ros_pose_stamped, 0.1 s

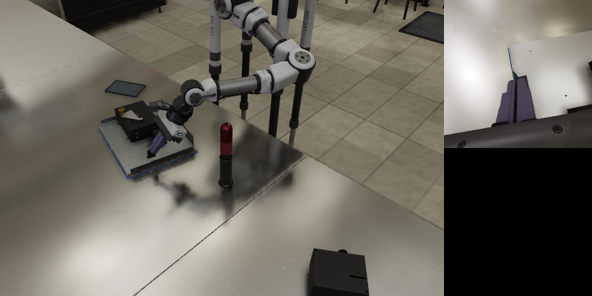R 749 45 79, 51 -35 -79, -43 -89 12, 1. Base. Camera 1393 739 856, -64 -43 -64, -56 83 0
pose: {position: {x: 0.7490, y: 0.0447, z: 0.0791}, orientation: {x: 0.925, y: -0.193, z: 0.301, w: 0.127}}
gripper: {position: 0.0013}
base: {forward: 0.0000, left: 0.0000, turn_left: 0.000}

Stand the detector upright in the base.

pose: {position: {x: 0.7484, y: 0.0455, z: 0.0771}, orientation: {x: 0.925, y: -0.194, z: 0.302, w: 0.127}}
gripper: {position: 0.0000}
base: {forward: -0.0001, left: -0.0001, turn_left: 0.000}
